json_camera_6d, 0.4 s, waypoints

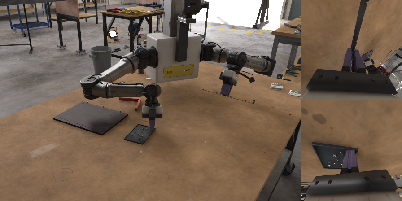R 6 127 1328, -1 99 15, 100 1 4, 0. L 363 -39 1349, -32 95 0, -52 -17 -84, 7. Base. Camera 705, 2 -90 -43
{"right": {"position": [0.006, 0.127, 1.328], "rotation": [-0.037, -0.145, 0.989, 0.999, 0.005, 0.038], "gripper": 0.000}, "left": {"position": [0.363, -0.039, 1.349], "rotation": [0.794, 0.270, -0.545, -0.518, -0.171, -0.838], "gripper": 0.007}, "base": [0.000, 0.000, 0.000]}

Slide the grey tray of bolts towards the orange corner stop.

{"right": {"position": [0.050, 0.116, 1.383], "rotation": [-0.135, -0.177, 0.975, 0.991, -0.048, 0.128], "gripper": 0.000}, "left": {"position": [0.363, -0.039, 1.350], "rotation": [0.794, 0.271, -0.545, -0.517, -0.171, -0.839], "gripper": 0.000}, "base": [0.000, 0.000, 0.000]}
